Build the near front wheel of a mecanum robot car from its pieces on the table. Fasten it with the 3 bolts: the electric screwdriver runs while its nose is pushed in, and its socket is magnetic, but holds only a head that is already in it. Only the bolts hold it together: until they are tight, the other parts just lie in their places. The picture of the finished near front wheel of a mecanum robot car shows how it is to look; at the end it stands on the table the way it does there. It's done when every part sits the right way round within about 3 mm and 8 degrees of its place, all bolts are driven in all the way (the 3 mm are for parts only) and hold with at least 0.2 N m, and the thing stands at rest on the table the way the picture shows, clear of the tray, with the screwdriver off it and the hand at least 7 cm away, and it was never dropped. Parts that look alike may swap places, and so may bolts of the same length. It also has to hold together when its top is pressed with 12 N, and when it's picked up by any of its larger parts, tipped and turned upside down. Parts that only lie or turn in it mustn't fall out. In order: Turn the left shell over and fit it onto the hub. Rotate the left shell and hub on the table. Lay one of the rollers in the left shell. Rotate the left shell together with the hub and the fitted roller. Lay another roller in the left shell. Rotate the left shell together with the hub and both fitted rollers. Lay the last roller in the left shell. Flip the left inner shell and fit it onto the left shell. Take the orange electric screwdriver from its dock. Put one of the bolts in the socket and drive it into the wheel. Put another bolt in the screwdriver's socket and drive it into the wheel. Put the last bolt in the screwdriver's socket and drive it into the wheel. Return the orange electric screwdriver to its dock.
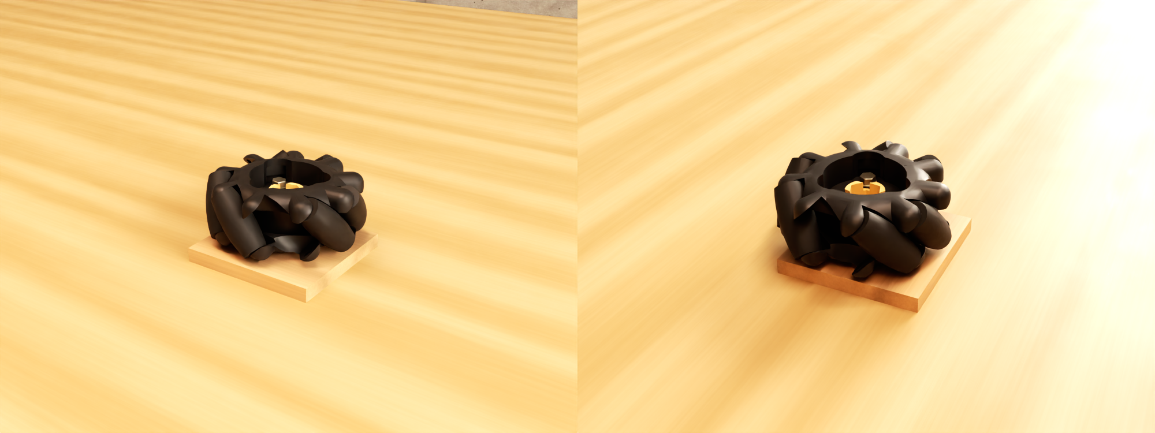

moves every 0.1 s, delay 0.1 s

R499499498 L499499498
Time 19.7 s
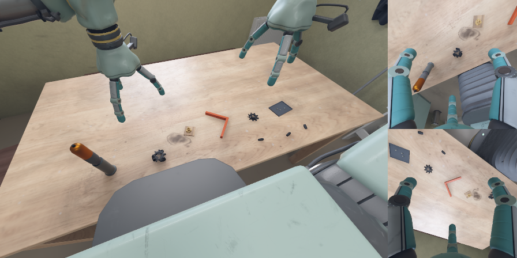C555 R555552346499600500405499468142t500418647i571541647m429541647e605488296 L457569330500600500594500533142t500582647i571459647m429459647e400516290

hold
hold
hold
hold
R500498499
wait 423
R499500498 L500500499
R499506498e498507503 L500506499
R499513498e498514503 L500513499
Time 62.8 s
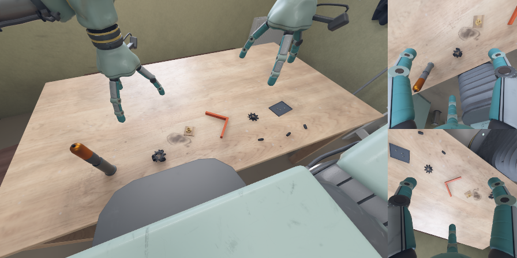C555 R555552346499600500405499468142t500418647i571541647m429541647e605488296 L457569330500600500594500533142t500582647i571459647m429459647e400516290

R499517498e498519502 L499518498
R499513499 L499514499
hold
hold
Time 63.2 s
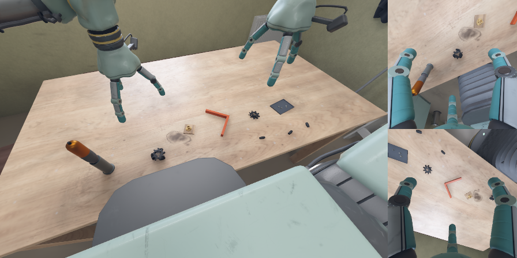C555 R556551348499600500406499467142t500418647i571541647m429541647e606486299 L458568331500600500594500534142t500582647i571459647m429459647e401515290

R500499498
hold
hold
hold
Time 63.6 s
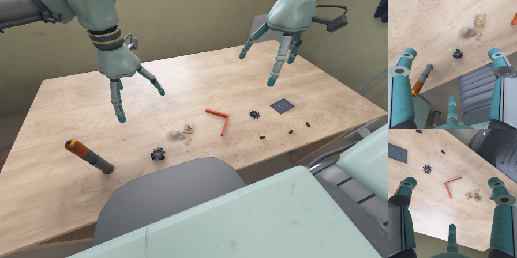C555 R553553345499600500405499468142t500418647i571541647m429541647e603489296 L455571329500600500594500533142t500582647i571459647m429459647e398518289

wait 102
R502499498
R508498497501500500500
R516499495501500501500
R524499493502500502500 L500499498
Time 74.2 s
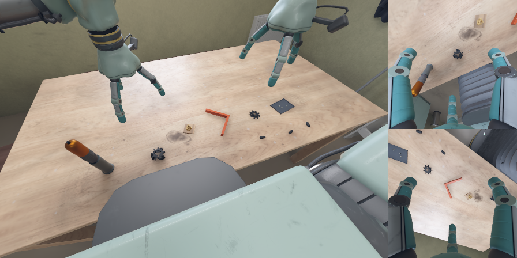C555 R554553345499600500405499468142t500418647i571541647m429541647e604489295 L455571329500600500594500533142t500582647i571459647m429459647e398518289

R530501490502500503500
R534503488502499503500
R536507486502498503500
R536512485502497504500
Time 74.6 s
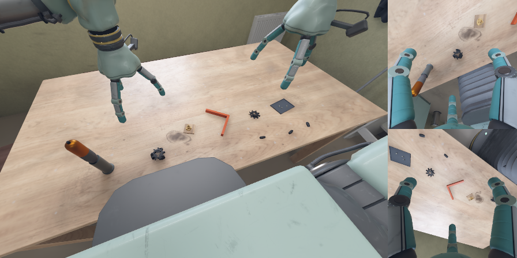C555 R563554343496600502405497467142t500418647i571541647m429541647e613494289 L455571329500600500594500533142t500582647i571459647m429459647e398518289

R533516484502495505500
R528521484502493506500e533546482
R521525484502491507500
R513528486502488507500e527555493
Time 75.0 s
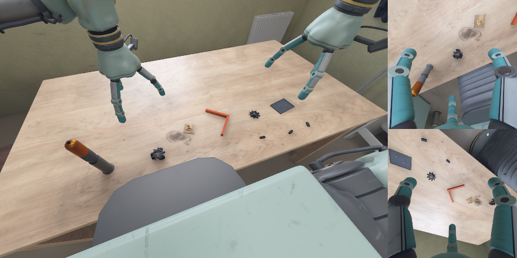C555 R574559338490599504408492463142t500418647i571541647m429541647e625506281 L455571329500600500594500533142t500582647i571459647m429459647e398518289

R505529488502486507500e522554499
R497529490502484506500e516554506
R490528492503483505500e510552511
R484525495503482505500e505549516
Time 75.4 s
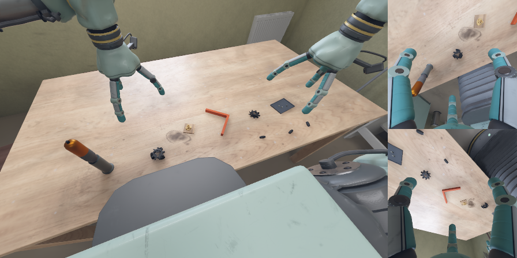C555 R577568335481598505415485449142t500418647i571541647m429541647e633525279 L455570330500600500594500533142t500582647i571459647m429459647e397518289

R480521497504482504500e501544519
R477518498504483504500e498539522
R477514498505484503500
R478510499505486502500
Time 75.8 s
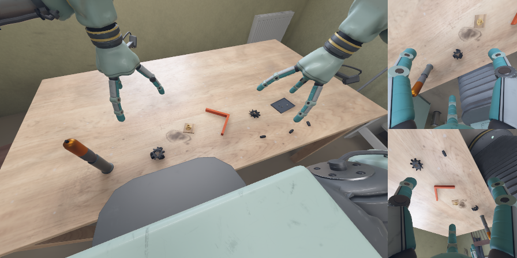C555 R571576334474597504428484432142t500418647i571541647m429541647e634539284 L455569330500600500594500533142t500582647i571459647m429459647e398517289

R481507499504488501500e493523519
R485505499503491501500
R490502499502493501500
hold
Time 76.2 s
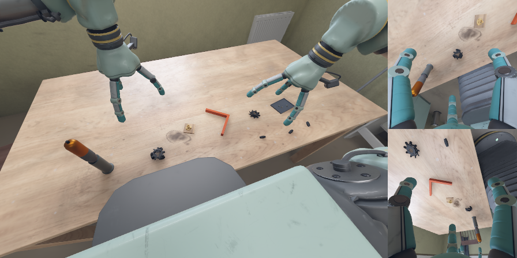C555 R564580334472596504439486422142t500418647i571541647m429541647e632547290 L455570330500600500594500533142t500582647i571459647m429459647e398517289

hold
hold
hold
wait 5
R498500499
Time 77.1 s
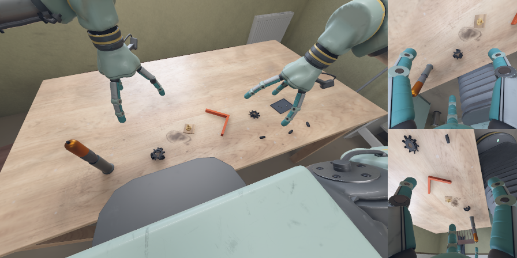C555 R563580334471596504442486420142t500418647i571541647m429541647e632549291 L455571329500600500594500533142t500582647i571459647m429459647e398518289

R496502500500498500500
R494505501500496501500e496510508
R491507503500494502500e495509509
R488509504499493503500
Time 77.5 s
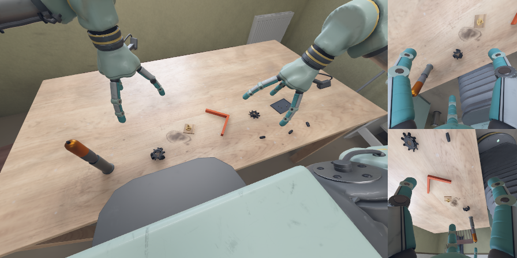C555 R562582335470595503444486418142t500418647i571541647m429541647e631551293 L455571330500600500594500533142t500582647i571459647m429459647e398518289

R484511506499491503500e491513516
R481513507500489503500e489514519
R477513508500487503500e487512522
R474513508501486502500e484513526
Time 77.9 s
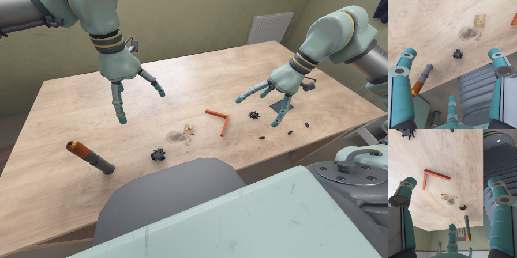C555 R559584340467594499455483412142t500418647i571541647m429541647e632552300 L457569331500600500594500534142t500582647i571459647m429459647e400516290

R471513509501484502500e481510529
R469513509502483501500e478507531
R467512510502481500500e475503532
R466510509503481498500e473498533
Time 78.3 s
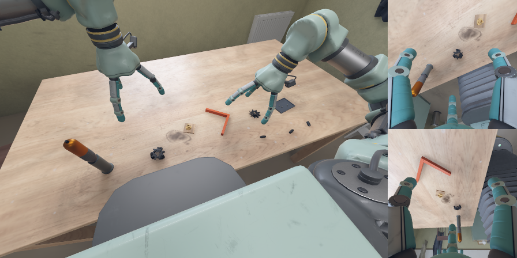C555 R547590340466594494471483406142t500418647i571541647m429541647e623557306 L455570329500600500594500533142t500582647i571459647m429459647e398517289

R466509510504480497500e472493533
R468509509504480495500e471489532
R471507510505480494500e471485531
R475505510506481493500e471480529
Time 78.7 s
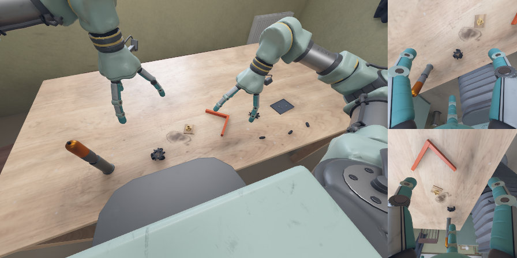C555 R539592346472595489494487401142t500418647i571541647m429541647e617554320 L458568331500600500594500534142t500582647i571459647m429459647e401515290

R479505510506482492500e472478526
R483502510506483491500e472476523
R486499511506484491500e474473520
R490499511507486491500e476473516 Le501502501
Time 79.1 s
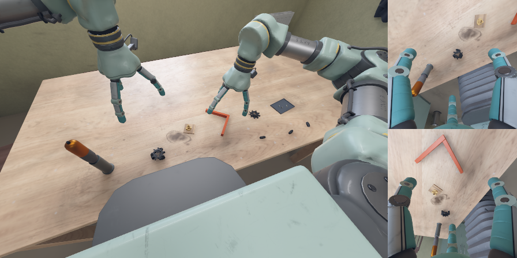C555 R530596348483598491513493401142t500418647i571541647m429541647e606549325 L455570329500600500594500533142t500582647i571459647m429459647e398518289

R493499511507488491500e478474513
R496498510506490491500
R498495509505492492500e483479507
R500494507504493493500
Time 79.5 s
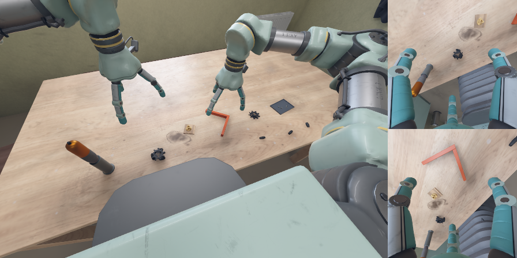C555 R531594354494600496528498404142t500418647i571541647m429541647e601538333 L458569331500600500594500534142t500582647i571459647m429459647e401516290

R500496505503495495500
R500497503502497497500e492490503
hold
R500499500501499499500
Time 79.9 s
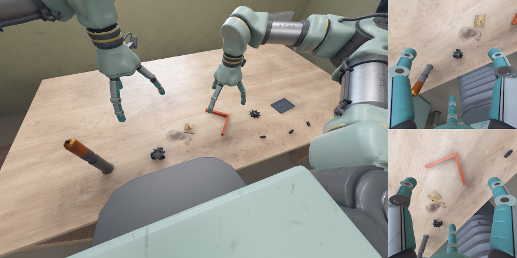C555 R529595354499600499532499405142t500418647i571541647m429541647e595535331 L455570329500600500594500533142t500582647i571459647m429459647e398518289

hold
hold
hold
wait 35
Le501495499
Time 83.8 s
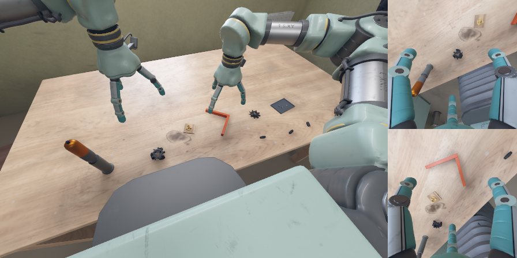C555 R529595354500600500533500406142t500418647i571541647m429541647e595534331 L455570329500600500594500533142t500582647i571459647m429459647e398518289

Le503486496
Le505477493
Le507472491
Le509470490
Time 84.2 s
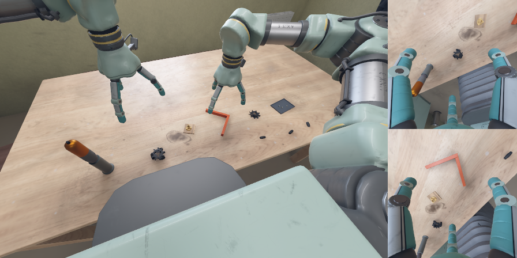C555 R529596354500600500533500406142t500418647i571541647m429541647e595534331 L455571329500600500594500533142t500582647i571459647m429459647e399514287

Le510471490
hold
hold
hold
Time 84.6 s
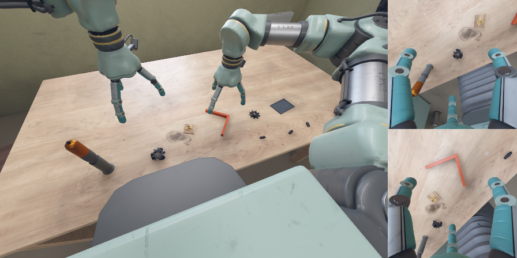C555 R529596354500600500533500406142t500418647i571541647m429541647e595534331 L455571329500600500594500533142t500582647i571459647m429459647e401505284

hold
R499498498
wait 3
L500502498500498500500t500492500i493504500m507504500
L500509496500496500500t500488500i489506500m511506500
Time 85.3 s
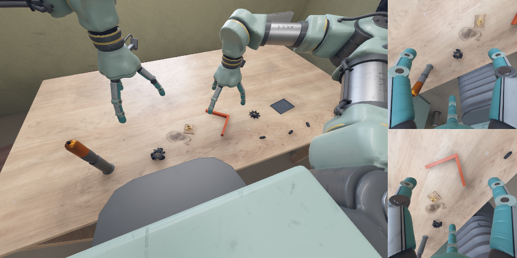C555 R529596354500600500533500406142t500418647i571541647m429541647e595534331 L455571329500600500594500533142t500582647i571459647m429459647e401505284

L501521493500491500500t500489500i490506500m510506500
L503535489500485500500t500491500i491505500m509505500
L504546486500480500500t500494500i490506500m510506500
L504553484500477500500t500495500i490506500m510506500e494529511
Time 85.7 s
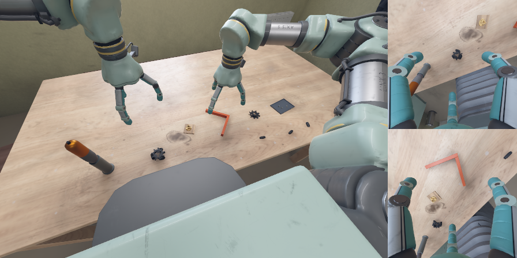C555 R529596354500600500533500406142t500418647i571541647m429541647e595534331 L455577328500600500591500541122t500569647i560466647m440466647e400508285

L504555483501476500500t500495500i491505500m509505500
L505557482501475500500t500493500i490506500m510506500
L506557482501475500500t500492500i492505500m508505500
L506557482500475500500t500492500i496502500m504502500
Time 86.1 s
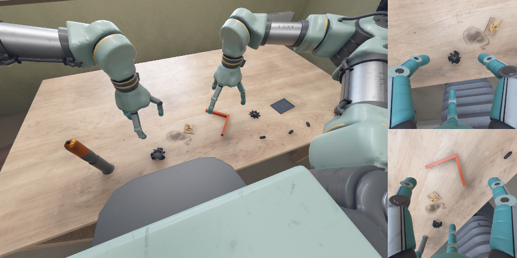C555 R529595354500600500533500406142t500418647i571541647m429541647e595534331 L457595323499600500577501564100t500562647i548472647m452472647e399517289

L506557482500475499500t500492500i497502500m503501500
L505557482500476500500t500499500i499500500m501500500
L505554484500478500500t500497500i489506499m511506499
L504549486500482500500t500486499i477513495m523514495
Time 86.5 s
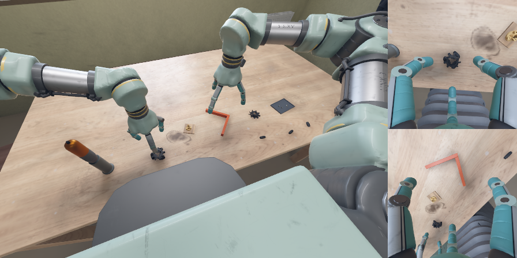C555 R529595354500600500533500406142t500418647i571541647m429541647e595534331 L459614317499600500556501583086t500553647i543475647m457475647e398531293

L502538490501488500500t500473495i467520488m533520488
L501527494501493500500t500499500i508496501m492496501
L500515497
Lt500514502
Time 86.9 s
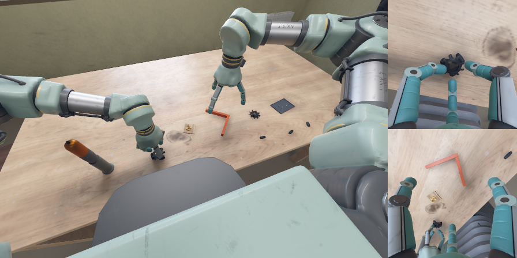C555 R529595354500600500533500406142t500418647i571541647m429541647e595534331 L460629314499600500541500591036t500535645i519489641m481489641e399542296

hold
hold
hold
hold
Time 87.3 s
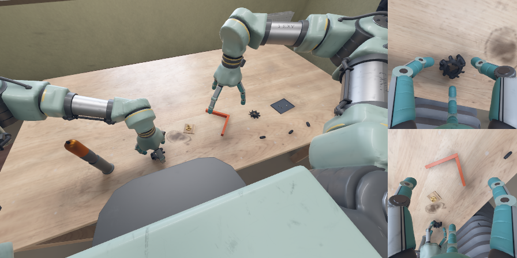C555 R529595354500600500533500406142t500418647i571541647m429541647e595534331 L460631314499600500540500592081t500549647i542476647m458476647e399543296

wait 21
L500500498
L500503498
L500507498
L500511499
L500512499
L500511499
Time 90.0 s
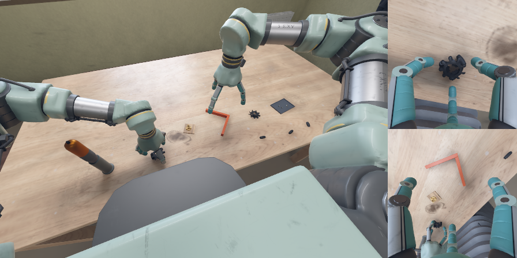C555 R529595354500600500533500406142t500418647i571541647m429541647e595534331 L460633314499600500540500592081t500549647i542476647m458476647e399545296

L500508499
hold
hold
hold
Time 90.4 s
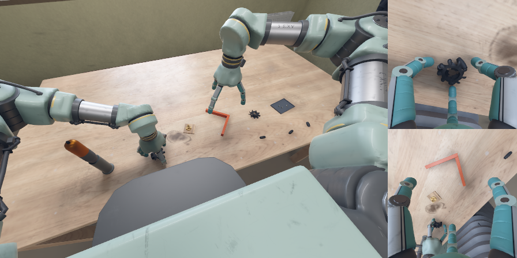C555 R529595354500600500533500406142t500418647i571541647m429541647e595534331 L461636314499600500540500592081t500549647i542476647m458476647e400548296

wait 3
Lt500492500i493504500m507504500
Lt500488500i490506500m510506500
Lt500488500i489506500m511506500
Lt500488500i489506500m511506500
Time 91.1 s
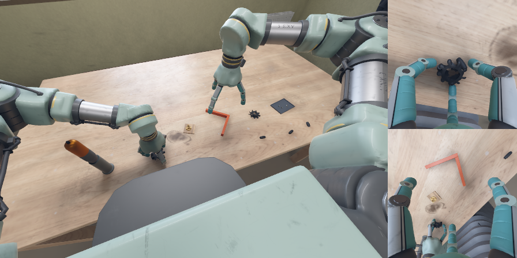C555 R529595354500600500533500406142t500418647i571541647m429541647e595534331 L461636314499600500540500592066t500540647i536480647m464480647e400548296

Lt500498499i496502499m504502499
Lt500494498i491505497m509505497
Lt500490497i486508495m514508495
Lt500489497
hold
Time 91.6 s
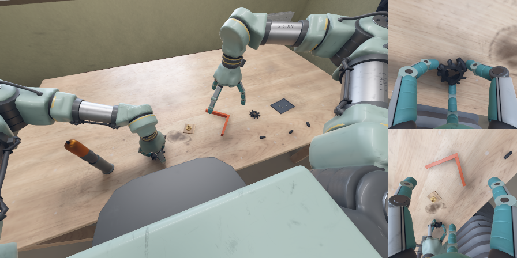C555 R529595354500600500533500406142t500418647i571541647m429541647e595534331 L461636314499600500540500592059t500538646i533481647m467481647e400548296

hold
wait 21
L500496499
L500492499
L500484499
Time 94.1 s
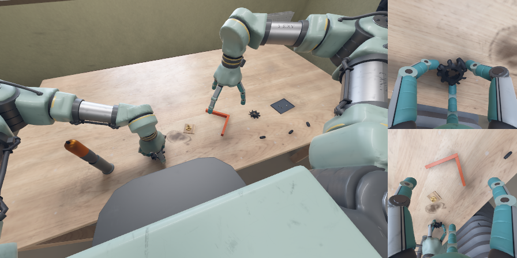C555 R529595354500600500533500406142t500418647i571541647m429541647e595534331 L461636314499600500540500592059t500537646i533481647m467481647e400548296

L499478499
L499472498
L499469498
L500471498
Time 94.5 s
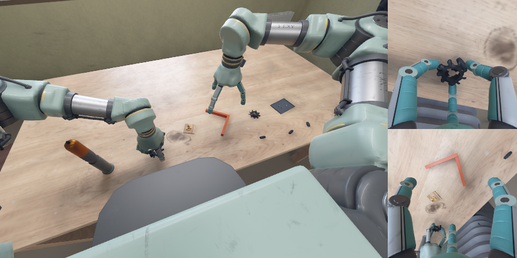C555 R529595354500600500533500406142t500418647i571541647m429541647e595534331 L461629314499600500540500592059t500537646i533481647m467481647e399543296

L500476499
L500484499
hold
hold
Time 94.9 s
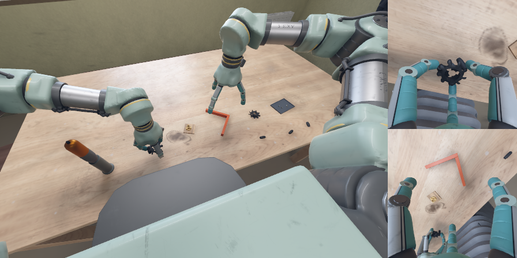C555 R529595354500600500533500406142t500418647i571541647m429541647e595534331 L461622314499600500540500592059t500537646i533481647m467481647e399538295

hold
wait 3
B500493500
B500480500
B500466500
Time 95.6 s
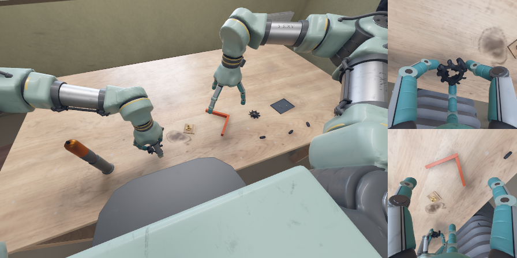C555 R529595354500600500533500406142t500418647i571541647m429541647e596534331 L461621314499600500540500592059t500537646i533481647m467481647e399537295

B500456500
B500451500
B500454500
B500465500
